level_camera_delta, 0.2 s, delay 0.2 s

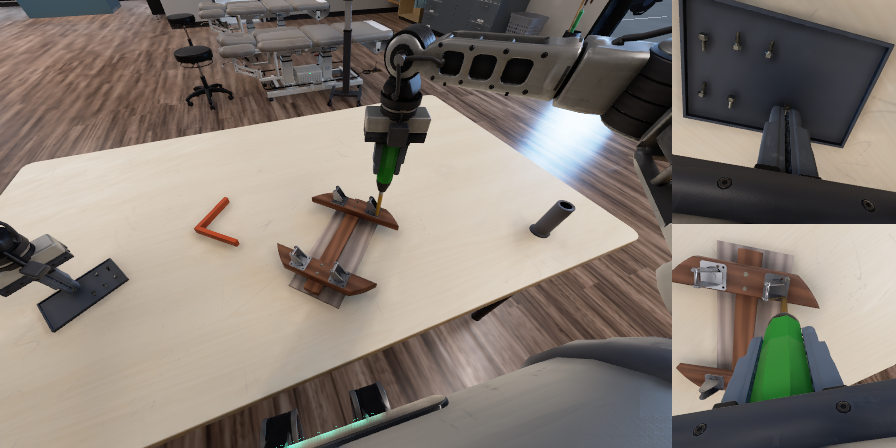R 109 319 425, -1 100 0, 100 1 -3, 33. L -601 504 240, 0 100 0, -59 0 -81, 2. Base. Head -15 50. Camera 519, 0 77 64, 100 0 0

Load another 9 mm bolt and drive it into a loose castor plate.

R500499499500500499490 L500502500500500500498 B500500500
